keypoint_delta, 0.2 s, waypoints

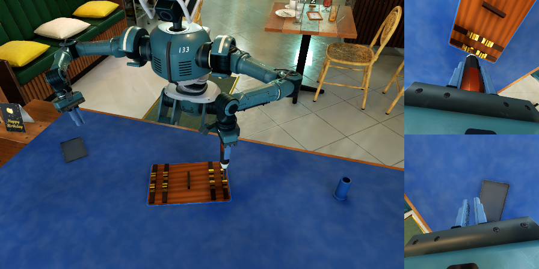R -549 769 1016, 27 94 -21, -62 0 -78, 12. L 60 738 774, 0 100 0, -23 0 97, 31. Base. Camera 1663, -2 64 76, 100 3 0

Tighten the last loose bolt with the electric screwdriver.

R499500500502500500502500500 L500505500507499470493499530 B500500500
